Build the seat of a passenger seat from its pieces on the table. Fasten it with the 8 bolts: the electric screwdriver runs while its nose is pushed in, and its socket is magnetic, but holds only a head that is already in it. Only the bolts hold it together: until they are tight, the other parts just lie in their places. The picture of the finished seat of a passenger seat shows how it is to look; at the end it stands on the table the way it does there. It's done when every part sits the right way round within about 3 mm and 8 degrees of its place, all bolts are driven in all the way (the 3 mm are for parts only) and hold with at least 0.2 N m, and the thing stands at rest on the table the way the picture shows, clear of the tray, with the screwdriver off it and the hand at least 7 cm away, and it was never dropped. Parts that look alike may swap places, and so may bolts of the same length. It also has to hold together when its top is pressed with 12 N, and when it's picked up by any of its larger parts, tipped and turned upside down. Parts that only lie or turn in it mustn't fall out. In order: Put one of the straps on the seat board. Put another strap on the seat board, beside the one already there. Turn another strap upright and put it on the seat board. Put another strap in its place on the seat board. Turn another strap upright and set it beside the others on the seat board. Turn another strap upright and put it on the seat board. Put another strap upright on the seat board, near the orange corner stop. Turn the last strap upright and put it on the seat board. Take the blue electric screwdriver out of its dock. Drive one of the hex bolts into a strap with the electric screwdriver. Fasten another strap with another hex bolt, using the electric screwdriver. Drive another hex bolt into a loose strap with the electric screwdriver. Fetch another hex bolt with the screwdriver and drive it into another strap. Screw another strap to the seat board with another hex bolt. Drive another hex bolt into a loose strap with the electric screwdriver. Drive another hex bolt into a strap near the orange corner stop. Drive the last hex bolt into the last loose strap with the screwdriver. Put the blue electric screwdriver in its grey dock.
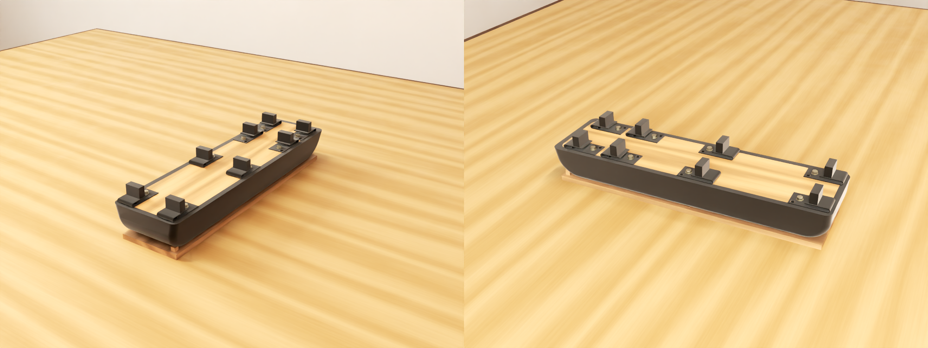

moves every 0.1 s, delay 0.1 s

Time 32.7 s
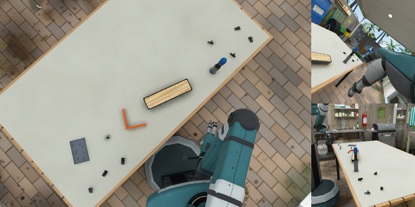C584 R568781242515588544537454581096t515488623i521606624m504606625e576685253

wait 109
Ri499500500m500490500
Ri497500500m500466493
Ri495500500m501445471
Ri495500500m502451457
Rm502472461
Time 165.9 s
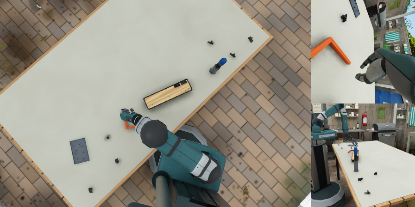C584 R460824273495583556400496497011t515528625i515566626m506543573e499692243

R479505465508484500500t500501500
R479505464509484501500
R478506463509484501500
R478508463509484501500
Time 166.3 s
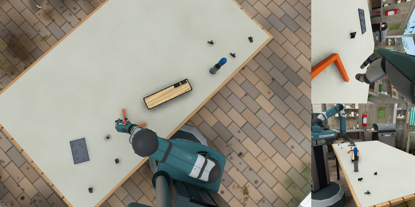C584 R450826259481575564404498473011t515529625i515566626m506544574e491696234

R479510464509484502500
R479513464509485502500
R478514463509485502500
R478514465509486502500
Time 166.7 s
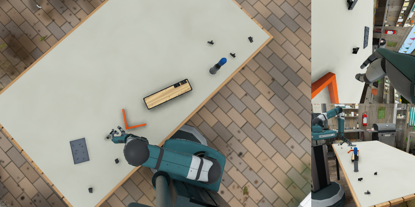C584 R441830244464565567413502451011t515529625i515565626m506544574e483704225

R480513467508487503500
R485511473506490503500
R491507481504493502500
R495504489502496501500
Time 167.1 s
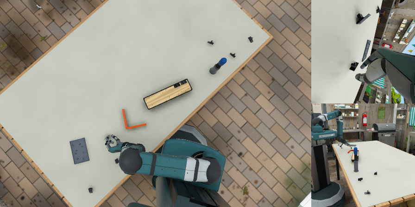C584 R432835231450555566423506436011t515529625i515565626m506544574e478713216

hold
hold
hold
hold
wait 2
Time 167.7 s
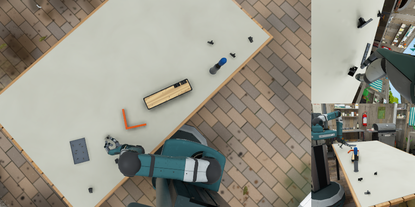C584 R430836228447554565425506434011t515529625i515565626m506544574e477714215

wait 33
R500501500
R498503501
R496507503500501500500
R496512505
R496513505
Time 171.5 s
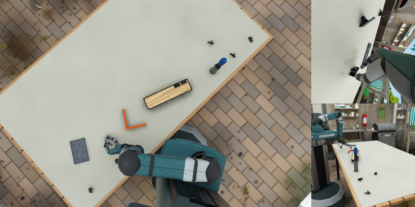C584 R429838229447554566425506435011t515529625i515565626m506544574e477716215

R497511504500501500500
R498508502
R499505501
R499503500
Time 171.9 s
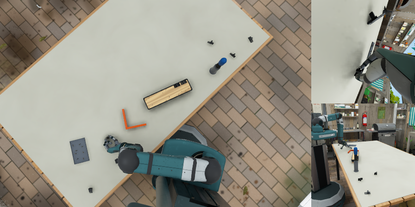C584 R428843231448554566424506435011t515529625i515565626m506544574e476721216

hold
hold
Rt500506500i501493500
hold
Rt500506500i501492500
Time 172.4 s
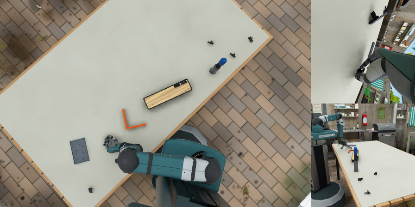C584 R428843231448554566424506435009t515530625i515564626m506544574e475721216

Rt500505500i501492500
Rt500505500i501493500
Rt500506500i501493499
Rt500504498i501494498m500500499
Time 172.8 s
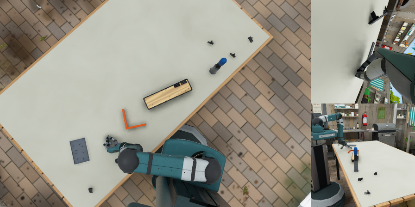C584 R428843231448554566424506435000t515536625i516556627m506544574e475721216

Rt501506497i501492497m500500497
hold
Ri501496499m500500497
Rm500500497
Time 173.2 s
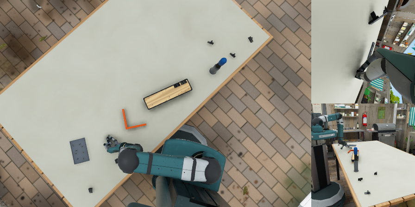C584 R428843231448554566424506435000t515533625i517552626m506544572e475721216

Rm500500497
Ri500497498m500500497
Rm500500497
hold
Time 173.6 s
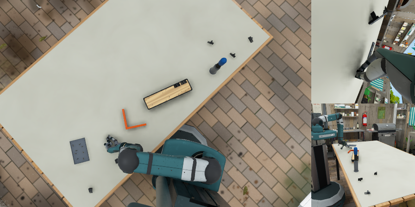C584 R428843231448554566424506435000t515534625i517552626m506544568e476721216

hold
hold
R500499500
R500497500
R500494500500500498500
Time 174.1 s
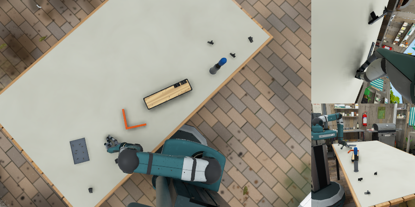C584 R428843231448554566424506435000t515534625i516552626m506544566e476721216

R501492500500500496500
R502492500500500493500
R503492499499499490500
R504493499499499486500
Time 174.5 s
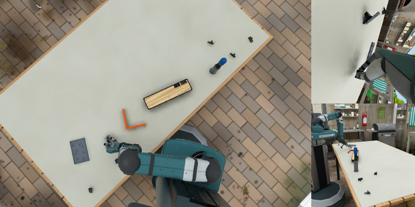C584 R428840231452558566425512435000t515534625i516552626m506544566e477716216

R505494499499499483500
R505495499499498481500
R505496498498498481500
R505496498498499481500
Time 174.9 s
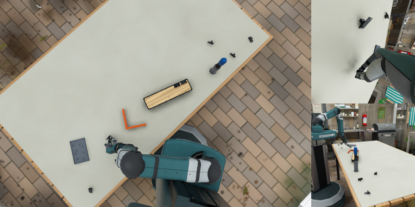C584 R431838230466569564432529433000t515534625i516552626m506544566e481705215

R505497498498498481500t502508498
R505497498498498481500
R505497498498498481500
R504498498498498481500
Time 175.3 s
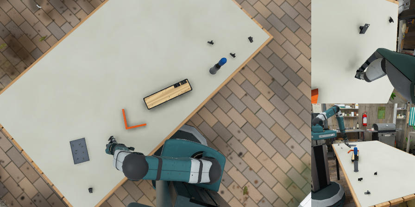C584 R434837229485577561445545430000t516534625i517552626m506544566e483699214

R504499499498498482500
R505499499498498482500i500498499
R505499499498498481500
R505499498498498481500
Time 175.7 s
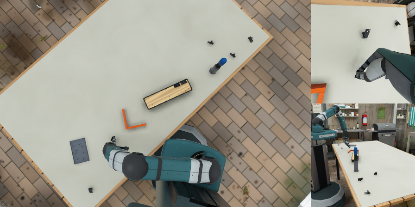C584 R437837228504581559461556427000t516534625i517552626m506544566e483699214

R506500498497497482500
R505500499497497482500t501509498
R505500499497498481500
R505500499497498481500
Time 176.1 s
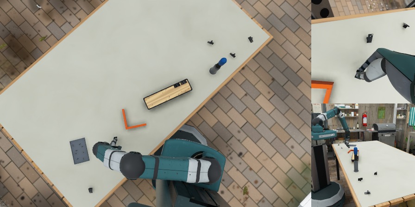C584 R440837228524579557480561423000t516534625i516552626m506544566e481705214

R505502498497498482500
R505502498497498482500
R505502497497498482500
R505503497497498483500
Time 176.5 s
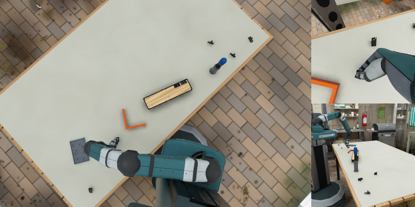C584 R442837227543572554500560420000t516534625i516552626m506544566e477716214

R505504498497498485500
R503505499498498489500
R502506499499499494500
R501506499500500497500
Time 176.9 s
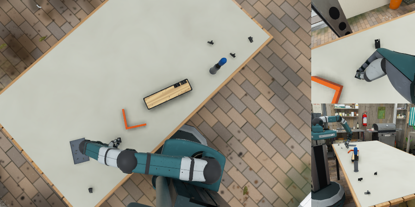C584 R444839226555565553513556418000t516534625i516552626m506544566e474729214

R501505499500500499500
hold
hold
hold
hold
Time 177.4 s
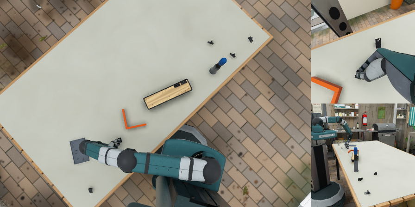C584 R445840226556564553514555418000t516534625i516552626m506544566e474732214

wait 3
Rt501507498
Rt500503499i500499500
Rt500499500i500501500
Rt500497500i499503501
Rt500495500i499505501
Ri499511500m500500503
Rt500499499i499508499m500499505
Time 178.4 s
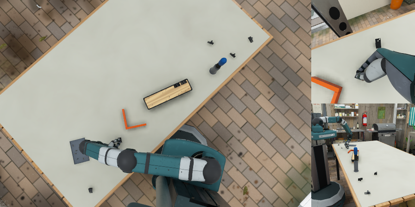C584 R445840226556564553514555418003t515531625i516554626m506544566e474732214

Rt500504500i500504499m500500506
Rt500502500i500503500m500499504
Rm500500502
Ri500502500m500500502
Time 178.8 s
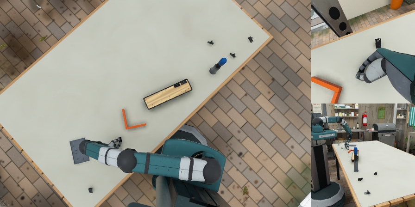C584 R445840226556564553514555418006t515531625i516561626m506543573e474732214

R500498500
R499496500t500498500i499502500
R496493501
R492490502i499502500
R487488504
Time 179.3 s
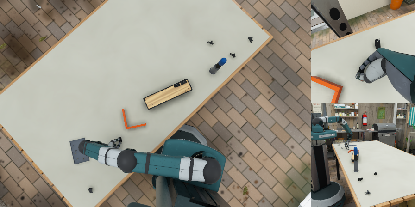C584 R444839226555564553514555418008t515530625i515563626m506543574e474732214

R484489505500501500500
R486493504
R491496502
R496498500
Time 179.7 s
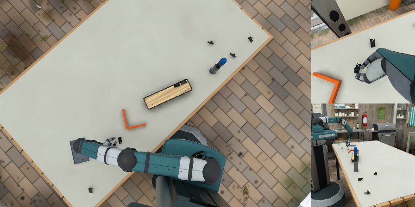C584 R438834228556564552513555418009t515529625i515564626m506544574e474735215

R499499500
hold
hold
hold
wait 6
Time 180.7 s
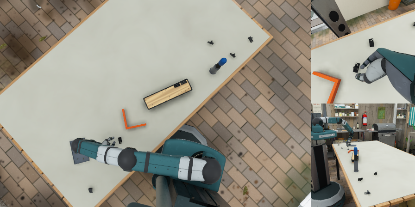C584 R437834228556564552513555418009t515529625i515564626m506544574e474736215

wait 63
R500500500501501501500
R501500500502502503500t500499500
R502500500503504505500i500501500
R503499500504506508500
R503499501505508511500t500499500i500502500
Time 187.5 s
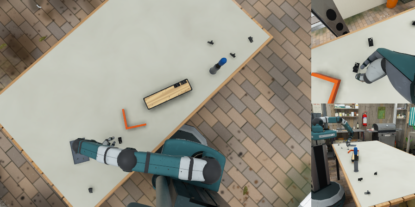C584 R437834228555565552508558419010t515529625i515564626m506544574e474732215

R504499501506509513500i500501500
R504499501506510514500t500498500i500502500
R504499501505510514500t500499500i500501500
R504500502505510514500t500498500i500502500
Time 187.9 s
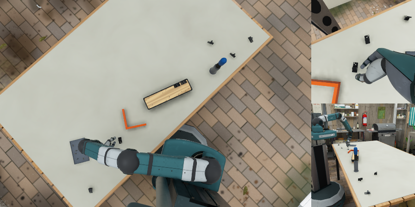C584 R438834228550570551487564424011t515528625i515565626m506544574e476718215

R504500501504511514500
R504499501504511513500i500502500
R504499501503511513500
R505500500503511514500
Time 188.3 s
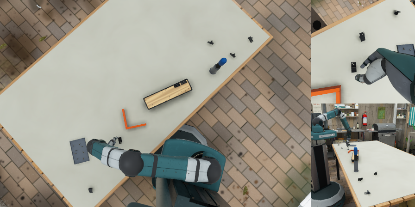C584 R440834229543576548462564433014t515526625i515567626m506544574e480707216

R505500500503511515500t501499500
R504500500502511514500t500499500i499501500
R504500501501511514500i500501500
R505501501501511514500t500499500
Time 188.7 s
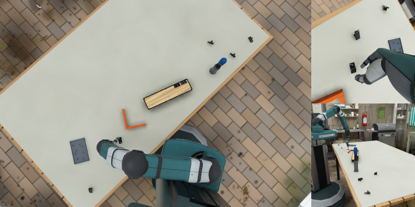C584 R441835229534583545439556444015t515526625i515568626m506544574e484699216

R505501501501510514500
R505501500500510514500t500499500i500501500
R505501500500511515500
R505501501499511515500
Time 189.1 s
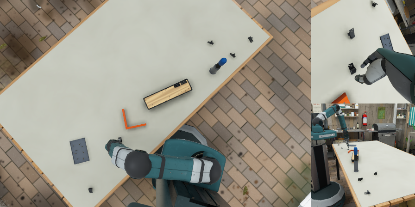C584 R443835229523588541420541455016t515525625i516569626m506544574e486695217

R505501501499510514500
R505502500499509514500
R505502500498509515500
R505502501498509514500
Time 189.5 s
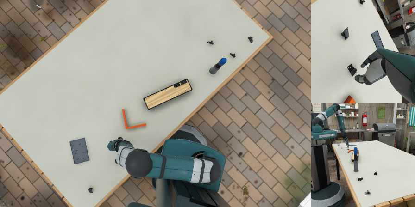C584 R444836229509593536408522468017t515524625i515569626m506544574e487695218

R504502501498508513500
R503501500498506510500
R502501500499503506500
R502501500500501503500
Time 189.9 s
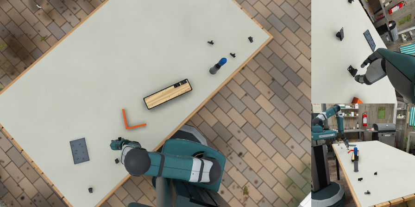C584 R445837229495594533402503479017t515524625i515569626m506544574e485697219

hold
hold
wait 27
R500501500
R500503500
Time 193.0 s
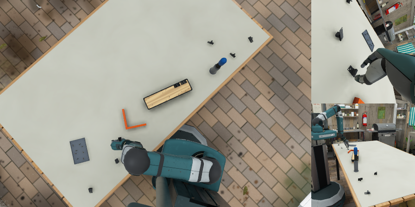C584 R446837229493594533402500480017t515524625i515569626m506544574e485698219

R500506500499501500500
R500508500
R500509500
R500508500
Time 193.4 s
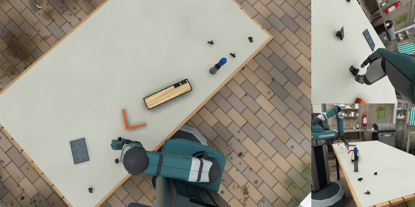C584 R445839229494594532402500481017t515524625i515569626m506544574e484700219

R500506500
R500504500
hold
R501501500
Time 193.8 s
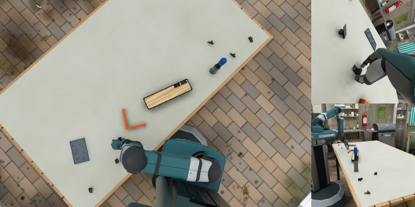C584 R445842229494594532402500481017t515524625i515569626m506544574e482703220

Rt500506500i500494500
hold
Rt500506500i500494500
Rt500505500i500493500
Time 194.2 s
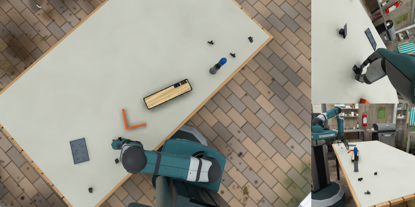C584 R446842229494594532402500481011t515528625i516566626m506543574e482703220

Rt500505500i500494500
Rt500505500i501493500
Rt500504498i501495498
R500500500t501508497i502491497m500500497
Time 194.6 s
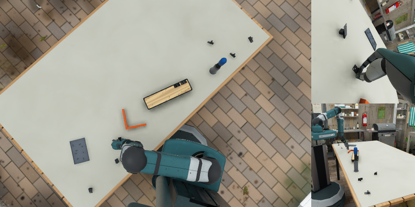C584 R446842229494594532402500481005t515532625i515561627m506543574e482703220

Rt501512496i502489495
Rm500500497
Ri501489497m500500497
Ri501489497m500500497
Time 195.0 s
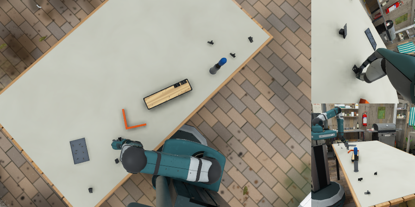C584 R445842229494594532402500481004t515532624i516560625m506544572e482703220

Rm500500497
Rm500500497
Rm500500497
Rm500500497
Rm500500497
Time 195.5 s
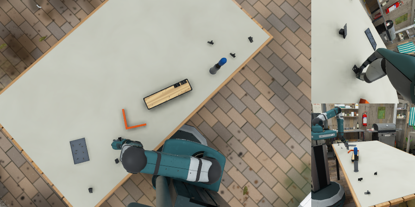C584 R445842229494594532402500481005t515532624i516560626m506544567e482703220

Rm500500497
Rm500501498
Rm500501498
hold
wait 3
